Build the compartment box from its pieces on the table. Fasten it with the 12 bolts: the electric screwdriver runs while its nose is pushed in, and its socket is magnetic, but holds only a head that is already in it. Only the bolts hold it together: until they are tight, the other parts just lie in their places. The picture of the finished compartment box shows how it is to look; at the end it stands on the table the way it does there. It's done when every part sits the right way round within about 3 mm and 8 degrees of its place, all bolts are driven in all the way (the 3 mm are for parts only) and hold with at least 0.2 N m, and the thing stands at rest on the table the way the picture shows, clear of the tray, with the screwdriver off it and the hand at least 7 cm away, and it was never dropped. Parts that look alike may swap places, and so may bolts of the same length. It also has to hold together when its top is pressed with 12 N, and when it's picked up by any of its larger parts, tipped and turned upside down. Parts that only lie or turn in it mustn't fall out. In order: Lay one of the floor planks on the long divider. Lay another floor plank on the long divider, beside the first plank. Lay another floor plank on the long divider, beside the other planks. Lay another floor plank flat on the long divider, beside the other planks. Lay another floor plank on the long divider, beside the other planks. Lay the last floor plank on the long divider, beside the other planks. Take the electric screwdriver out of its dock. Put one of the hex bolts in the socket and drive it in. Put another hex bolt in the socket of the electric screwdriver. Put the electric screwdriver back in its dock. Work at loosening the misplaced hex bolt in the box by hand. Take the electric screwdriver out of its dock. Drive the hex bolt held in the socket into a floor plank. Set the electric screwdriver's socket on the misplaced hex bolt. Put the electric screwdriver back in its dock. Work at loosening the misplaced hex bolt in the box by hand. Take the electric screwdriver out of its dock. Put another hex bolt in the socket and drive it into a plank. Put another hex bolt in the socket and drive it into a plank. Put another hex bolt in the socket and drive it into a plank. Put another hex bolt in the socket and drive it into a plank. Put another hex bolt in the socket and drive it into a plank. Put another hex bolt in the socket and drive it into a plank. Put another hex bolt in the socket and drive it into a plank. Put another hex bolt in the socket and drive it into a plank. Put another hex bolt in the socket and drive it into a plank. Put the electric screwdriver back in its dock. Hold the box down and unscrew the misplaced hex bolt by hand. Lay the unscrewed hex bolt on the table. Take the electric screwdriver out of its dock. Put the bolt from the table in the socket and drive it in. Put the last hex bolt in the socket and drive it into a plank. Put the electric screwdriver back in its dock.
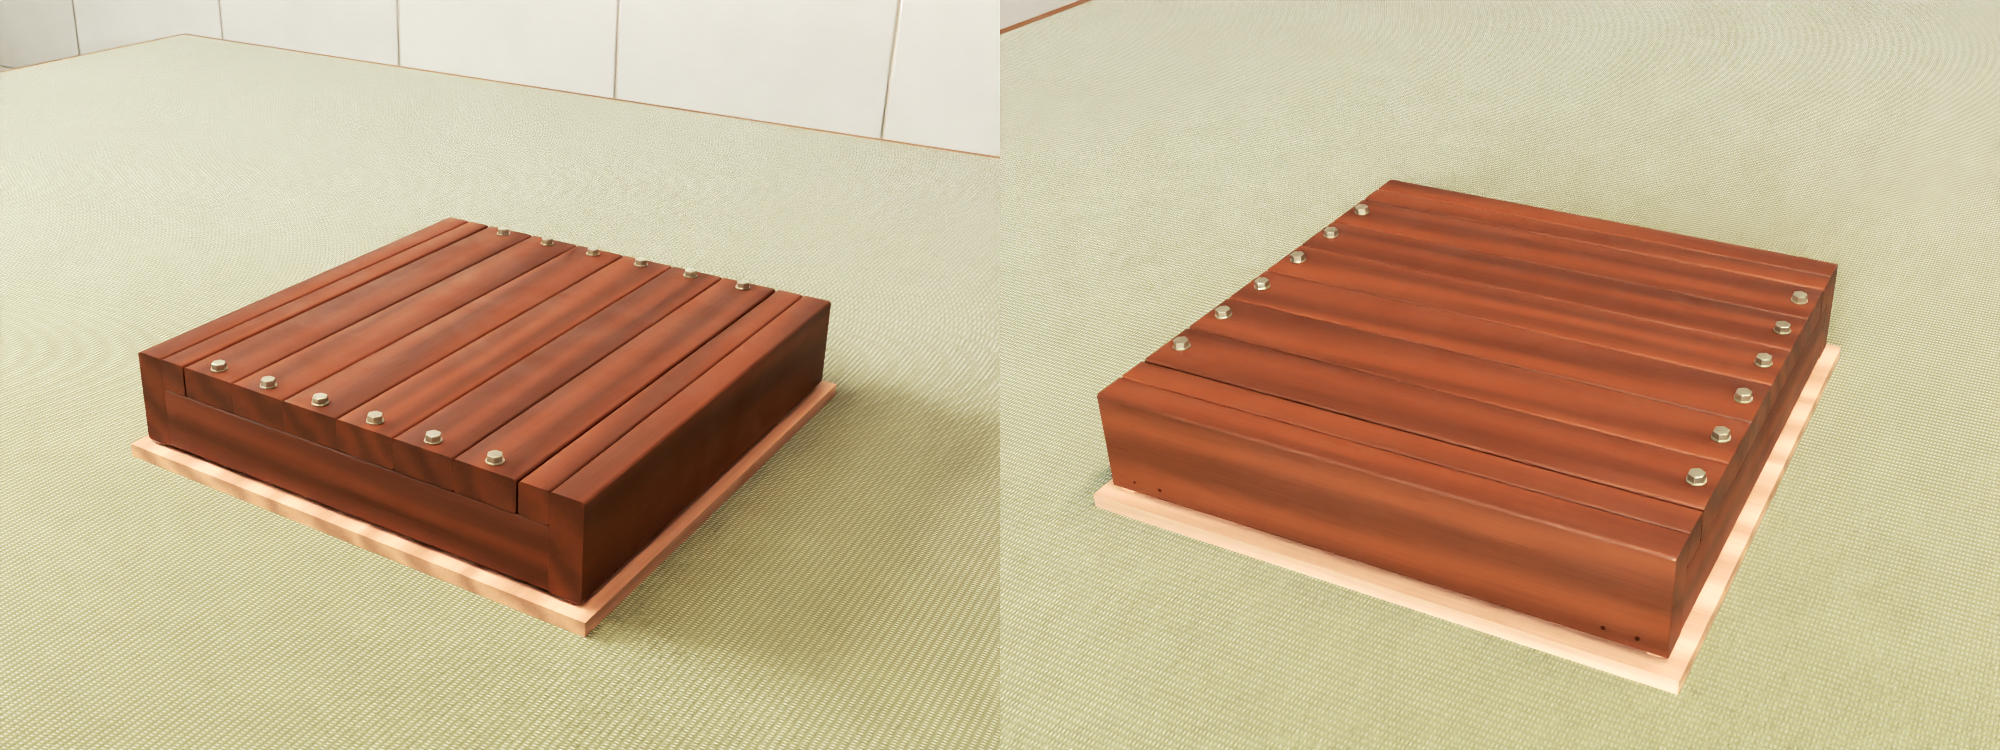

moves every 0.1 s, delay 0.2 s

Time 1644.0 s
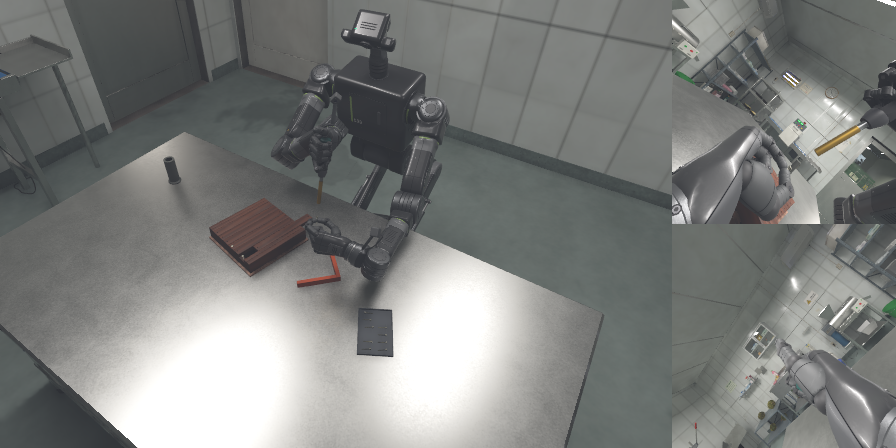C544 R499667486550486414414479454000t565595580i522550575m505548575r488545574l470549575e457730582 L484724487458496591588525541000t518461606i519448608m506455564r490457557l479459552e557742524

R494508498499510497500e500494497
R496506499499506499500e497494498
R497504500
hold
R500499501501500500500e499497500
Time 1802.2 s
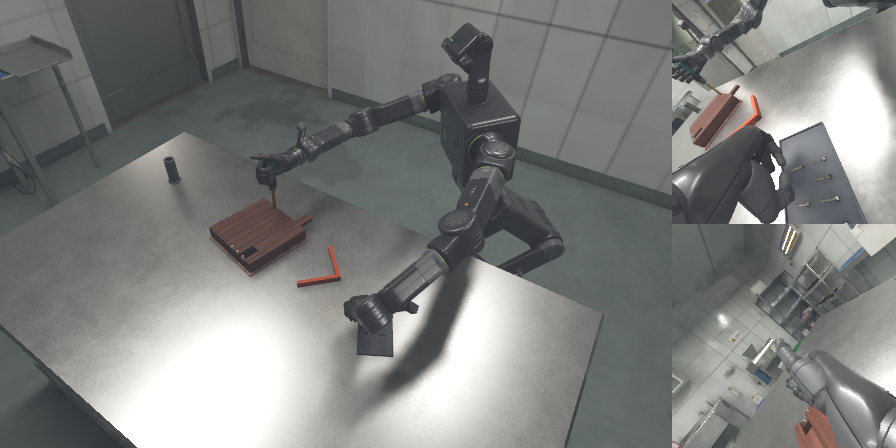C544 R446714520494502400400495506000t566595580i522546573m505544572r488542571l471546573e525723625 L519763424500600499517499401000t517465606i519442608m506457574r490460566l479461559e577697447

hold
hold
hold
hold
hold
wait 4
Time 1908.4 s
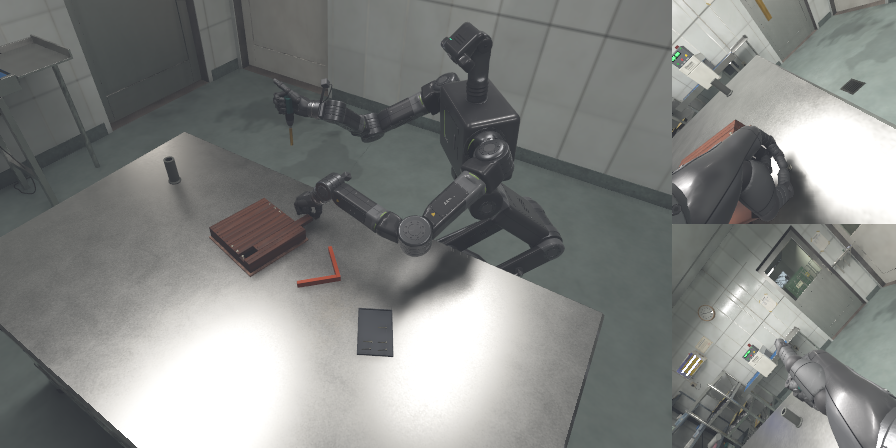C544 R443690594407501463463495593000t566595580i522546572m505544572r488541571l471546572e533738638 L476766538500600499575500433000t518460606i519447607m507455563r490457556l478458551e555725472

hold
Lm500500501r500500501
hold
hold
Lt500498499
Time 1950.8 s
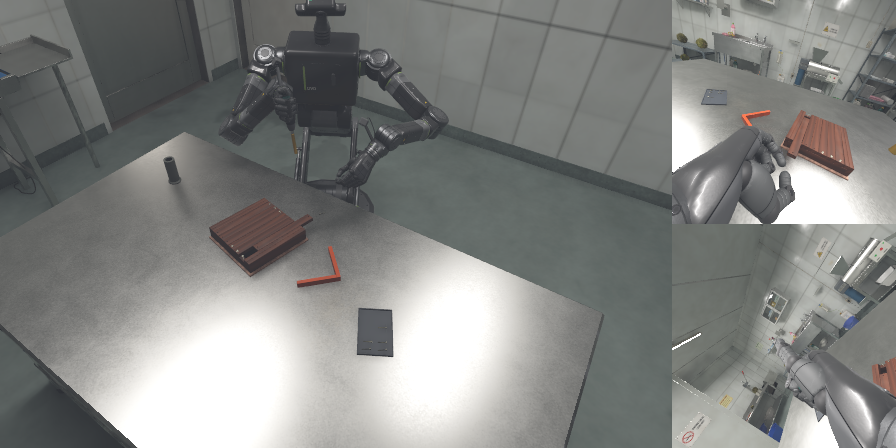C544 R471671556579484441439493421000t565595580i522545572m505544572r489541571l471546572e400735627 L499734547425566509513502599000t518465606i519442608m507457574r490459565l478461560e589723624

R463506501503514501500 L492504498499497481500
R462505501503514501500e488501507 L491504498499496481500e481484482
R461505501503515502500 L490504498499496481500
R461504502503515502500e487499507 L491504498499496481500
R461505502503514502500 L491504498500496481500
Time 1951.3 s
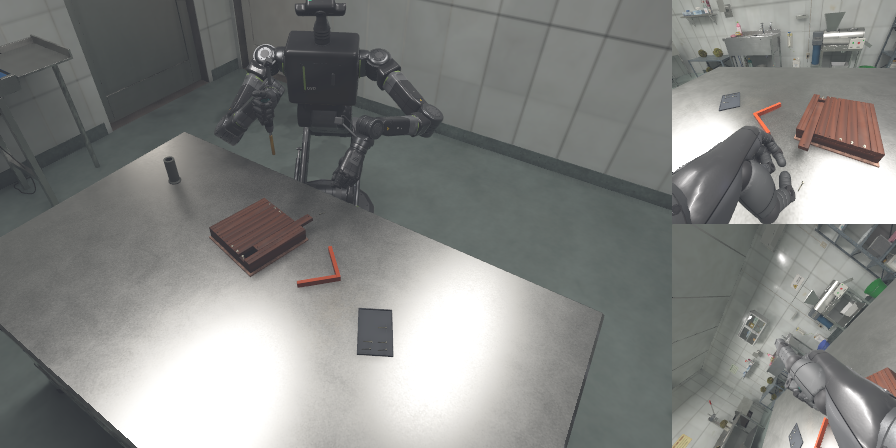C544 R452675555561489422421495439000t565595580i522545572m505544572r489541571l471546572e394737632 L496737545451587504507500600000t518465606i519442608m507457574r490460566l478461560e581716616

R461505502503514501500e487499508 L491504498499497481500
R461507502503514501500 L491506499499497481500
R461508502503514501500 L493509499499497483500
R463509502503514502500e488500509 L494511500499497485500
R469510503503512502500 L495516500499498489500
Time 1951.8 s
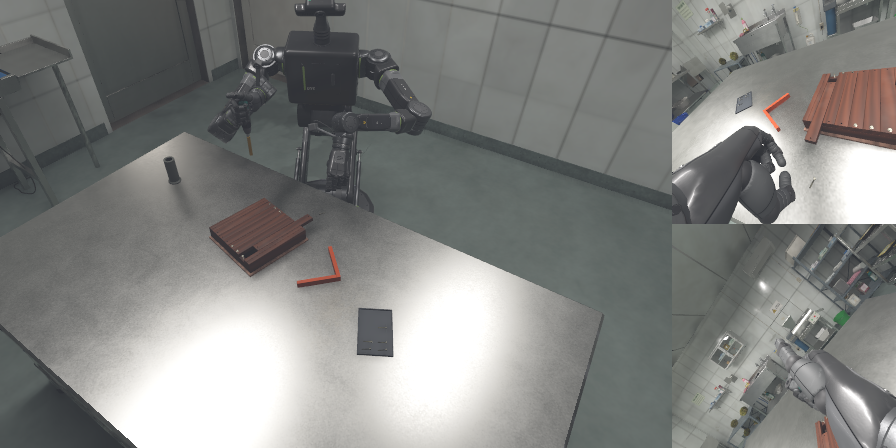C544 R430679555540494408408495461000t565595580i522545571m505544572r489541571l471546572e387737636 L493740543482598501500499600000t518465606i519442608m507457574r490460566l478461560e568709608

R475510503503509501500 L495521500500499492500
R483511503502507500500 L498527500500499496500
R489511502501505500500 L500530499
R494509501501503501500 L501529500e499512503
R496507501501502501500 L501525501
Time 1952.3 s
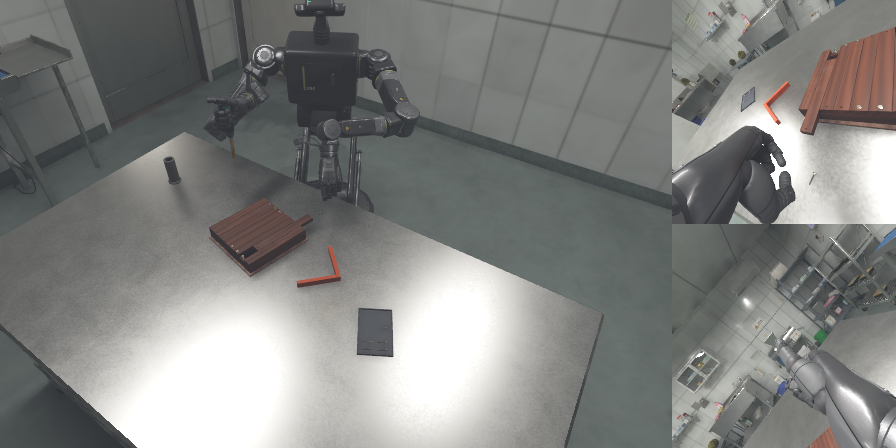C544 R414685556522499402403495478000t565595580i522545571m505544572r489541571l471546572e382739641 L490750543500600500497500600000t518465606i519442608m507457574r490460566l478461560e559710605

R498506501 L501519501
R500505501 L501514502
R501502500 L501506501
R501500501501500500500 L501502501
hold
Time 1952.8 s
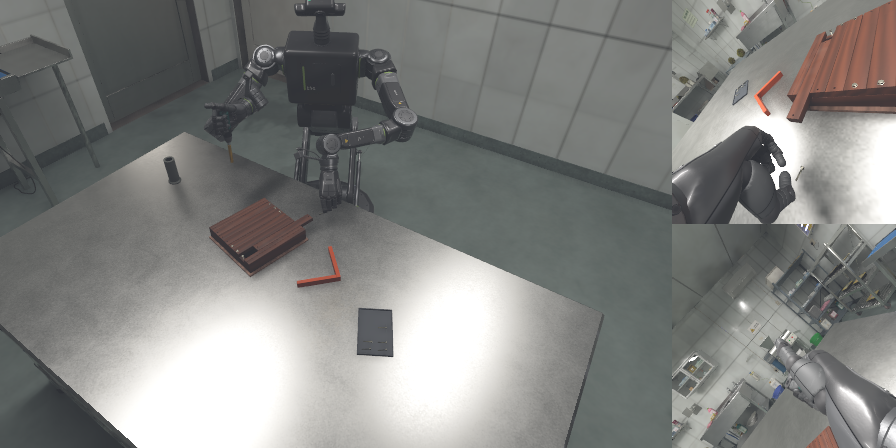C544 R411690555519499402402494481000t565595580i522545571m505544572r489541571l471546572e382741644 L490762542500600500497500600000t518465606i519442608m507457574r490460566l478461560e559716607

hold
R501498501
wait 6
L501499501
hold
hold
hold
hold
hold
L499500501500499500500
L495504501500496500500
L493507501500494500500
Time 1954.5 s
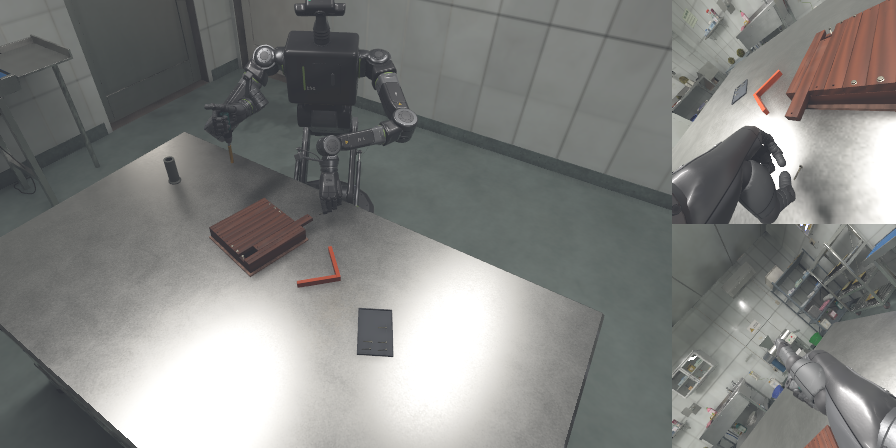C544 R411690555519500402402494481000t565595580i522545571m505544572r489541571l471546572e382741644 L491763542500600500497500600000t518465606i519442608m507457574r490460566l478461560e559716607

L496509501
L499508501
L501507501
L501505501
L501504501
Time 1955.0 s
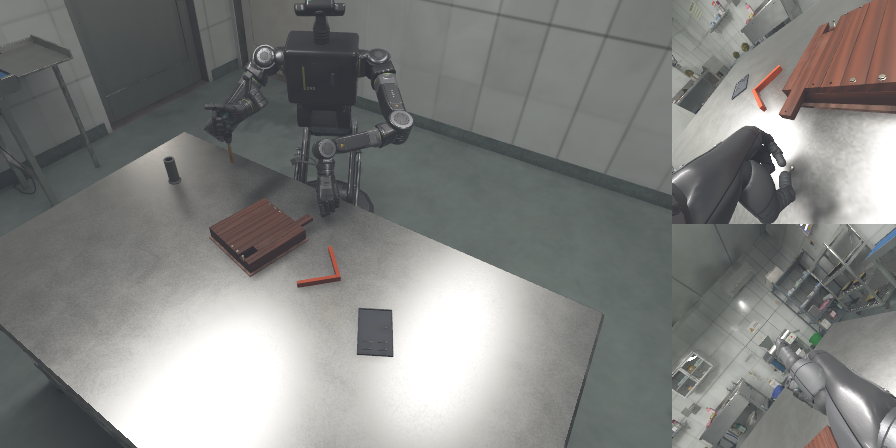C544 R411690555519500402402494481000t565595580i522545571m505544572r489541571l471546572e382741644 L489767543500600500491500600000t518465606i519442608m507457574r490460566l478461560e555718607

hold
L500501501
hold
hold
Li499499500
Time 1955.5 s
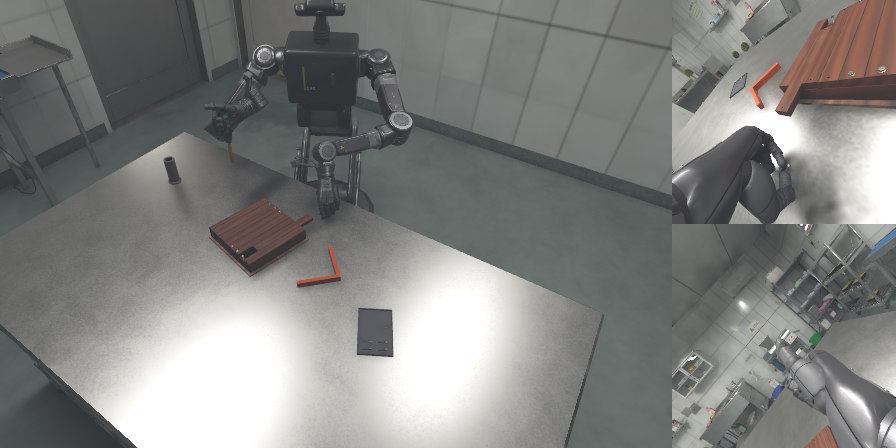C544 R411690555519500402402494481000t565595580i522545571m505544572r489541571l471546572e382741644 L489769543500600500491500600000t518465606i519442608m507457574r490460566l478461560e555720607

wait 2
Li500500501
Lt500496501i500504501
hold
Lt500496500i501505500
L501500501t500496500i501505500
Lt500496500
Lt500500499i500501499
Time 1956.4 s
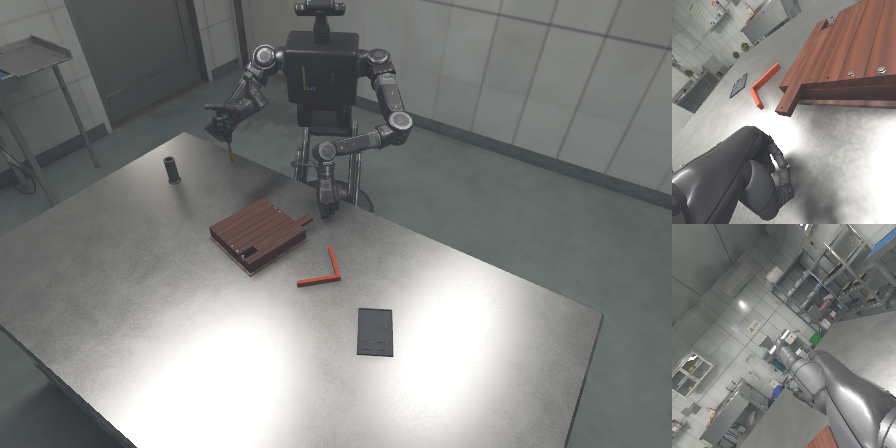C544 R411690555519500402402494481000t565595580i522545571m505544572r489541571l471546572e382741644 L488769543500600500491500600000t518461607i519446608m507457574r490460566l478461560e555720607

Lt500498497i500503497m500500499r500500498l501500499
Lm500500497r500500497l501500497
Lt501496498i501503499
Lm500500497r500500497l500500497
Lm500500497l500499498
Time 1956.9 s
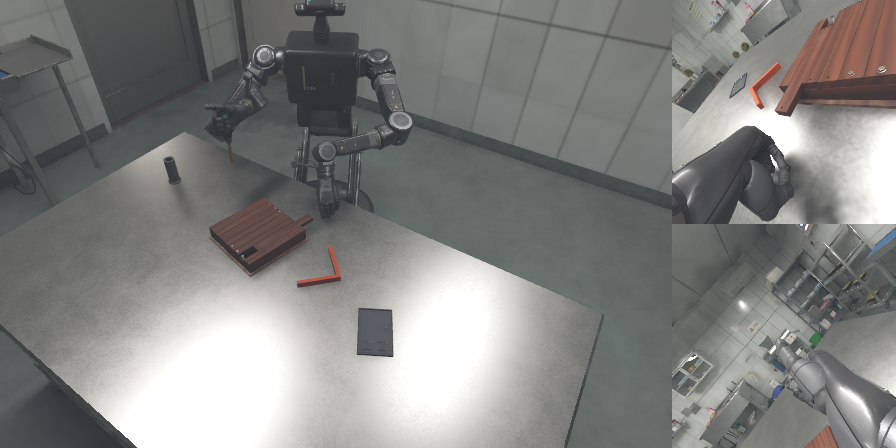C544 R411690555519500402402494481000t565595580i522545571m505544572r489541571l471546572e382741644 L488769542500600500491500600000t518461606i519447607m507457572r490460564l479461558e555720607

Lr500499498
L500497501t500497498m500499498r500499498l500499499
L501494500m500499498l500499498
L501491500r500499498
L501490501t500496498i500504498m500500498r500499498
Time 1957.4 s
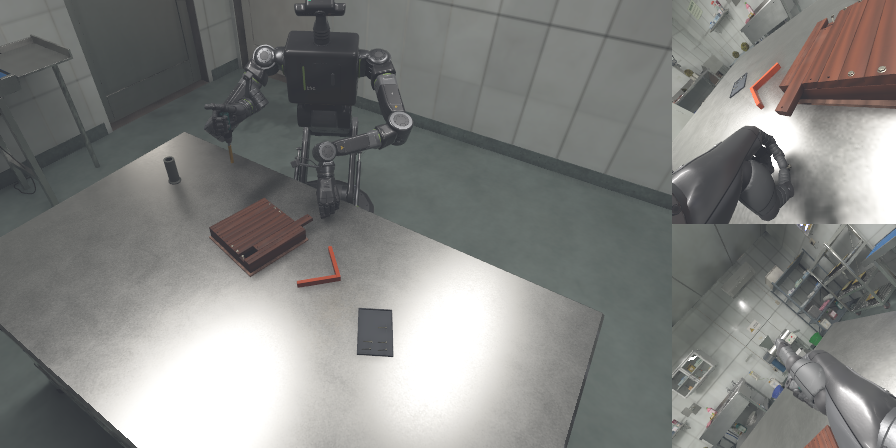C544 R411690555519500402402494481000t565595580i522545571m505544572r489541571l471546572e382741644 L489769543500600500491500600000t518460606i520447608m507456568r490459561l479460555e555720607

Lm500500498r500499498l500499498
L501497501m500500498r500499498
Lt501497498
hold
Li501503498
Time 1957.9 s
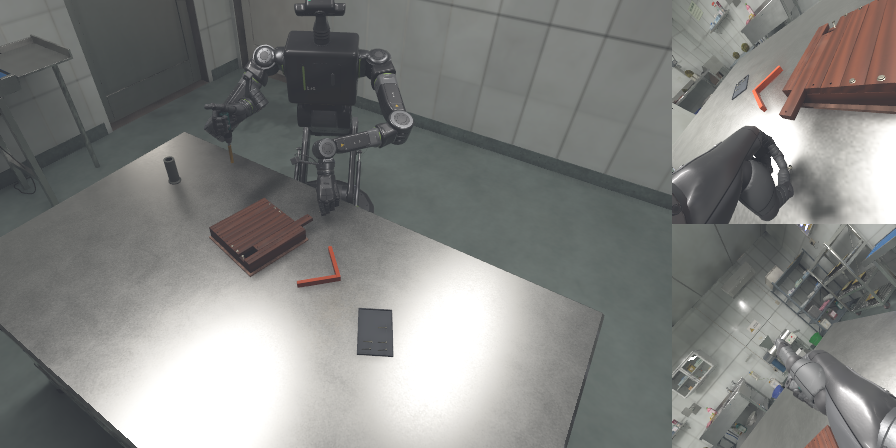C544 R411690555519500402402494481000t565595580i522545571m505544572r489541571l471546572e382741644 L488766543500600500491500600000t518460606i519448608m507456565r490458558l478459552e555718607

hold
hold
hold
hold
hold
